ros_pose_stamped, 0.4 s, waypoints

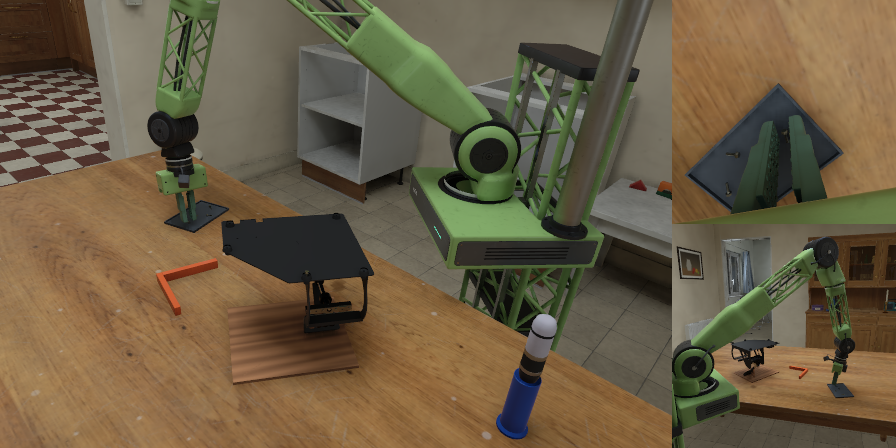R 749 -113 13, -9 15 -98, 87 50 0, 13. Base. Camera 520 1033 643, -11 -87 -48, -99 10 5
pose: {position: {x: 0.7488, y: -0.1127, z: 0.0130}, orientation: {x: -0.500, y: -0.862, z: -0.043, w: 0.078}}
gripper: {position: 0.0125}
base: {forward: 0.0000, left: 0.0000, turn_left: 0.000}

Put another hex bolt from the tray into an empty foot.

pose: {position: {x: 0.7472, y: -0.1133, z: 0.0000}, orientation: {x: -0.500, y: -0.862, z: -0.043, w: 0.078}}
